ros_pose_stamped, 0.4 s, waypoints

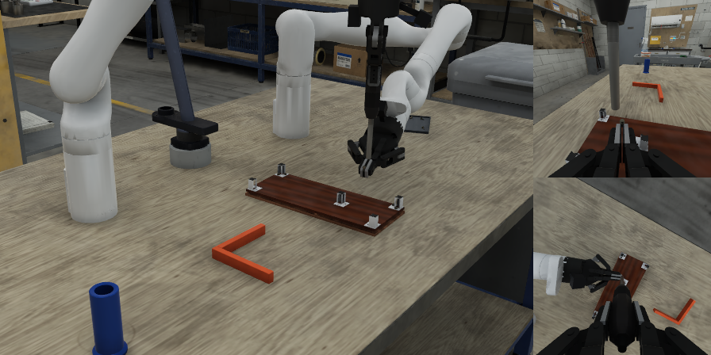R 470 35 292, 1 1 -100, 46 -89 0, 28. L 456 58 86, 25 -93 -28, -97 -26 0, 2. Camera 1074 -1027 571, -58 72 -38, 77 63 1
right_pose: {position: {x: 0.4703, y: 0.0348, z: 0.2919}, orientation: {x: -0.972, y: -0.236, z: -0.007, w: 0.001}}
right_gripper: {position: 0.0281}
left_pose: {position: {x: 0.4562, y: 0.0577, z: 0.0863}, orientation: {x: 0.634, y: -0.486, z: 0.479, w: 0.365}}
left_gripper: {position: 0.0016}

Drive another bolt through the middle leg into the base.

right_pose: {position: {x: 0.4621, y: 0.0331, z: 0.2901}, orientation: {x: -0.972, y: -0.235, z: -0.007, w: 0.002}}
right_gripper: {position: 0.0000}
left_pose: {position: {x: 0.4547, y: 0.0565, z: 0.0880}, orientation: {x: 0.631, y: -0.483, z: 0.481, w: 0.370}}
left_gripper: {position: 0.0000}
